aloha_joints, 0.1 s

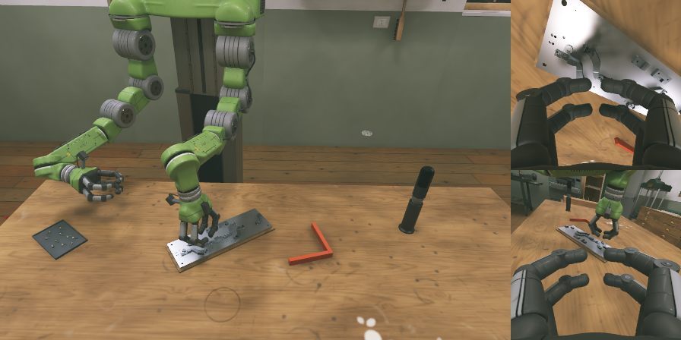R joints 13 -7 65 26 125 -123 21, 521 -47 131, 5 99 -12, 97 -2 24, 18, tips 18 -17 131, 18 17 131, -18 17 131, -18 -17 131. L joints 1 4 64 37 37 -130 31, 570 250 54, 1 17 -99, -98 21 3, 10, tips 18 13 131, 18 -13 130, -18 -12 130, -18 12 131. Torso joints 635. Base. Camera 1163 556 717, -81 -21 -55, -26 96 1
[0.026, 0.066, 1.113, 0.643, 0.647, -2.263, 0.534, 0.08, 0.018, 0.013, 0.131, 0.018, -0.013, 0.130, -0.018, -0.012, 0.130, -0.018, 0.012, 0.131, 0.225, -0.128, 1.131, 0.451, 2.175, -2.154, 0.365, 0.14, 0.018, -0.017, 0.131, 0.018, 0.017, 0.131, -0.018, 0.017, 0.131, -0.018, -0.017, 0.131, 0.635, 0.000, 0.000, 0.000]

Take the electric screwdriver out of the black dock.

[0.026, 0.065, 1.114, 0.644, 0.647, -2.263, 0.534, 0.08, 0.018, 0.013, 0.130, 0.018, -0.013, 0.130, -0.018, -0.012, 0.130, -0.018, 0.013, 0.131, 0.225, -0.129, 1.132, 0.452, 2.175, -2.154, 0.365, 0.14, 0.018, -0.017, 0.131, 0.018, 0.017, 0.131, -0.018, 0.017, 0.131, -0.018, -0.017, 0.131, 0.635, 0.000, 0.000, 0.000]
